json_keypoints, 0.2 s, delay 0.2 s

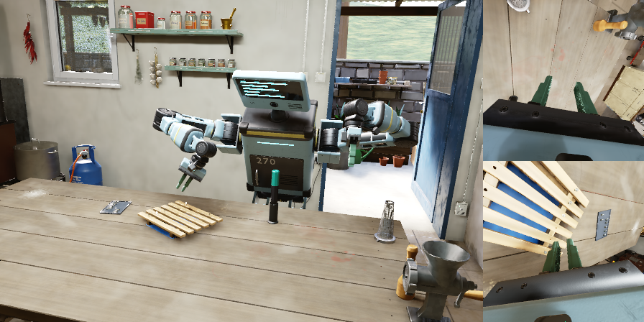R 423 -370 142, 9 -53 -85, 28 -80 53, 14. L 457 331 328, 42 0 -91, 91 0 42, 44. Base. Camera 1877 246 691, -94 -22 -26, -24 97 3
{"right": {"points": [412.3, -306.8, 243.4, 418.0, -356.1, 132.8, 427.5, -383.7, 150.9]}, "left": {"points": [407.1, 330.4, 437.1, 486.4, 330.5, 341.5, 428.5, 330.6, 314.8]}, "base": [0.0, 0.0, 0.000]}

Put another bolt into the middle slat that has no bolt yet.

{"right": {"points": [409.7, -341.9, 235.0, 425.7, -395.1, 127.2, 425.3, -423.4, 146.5]}, "left": {"points": [407.0, 330.3, 437.1, 486.4, 330.4, 341.6, 428.5, 330.5, 314.8]}, "base": [0.0, -0.1, 0.000]}
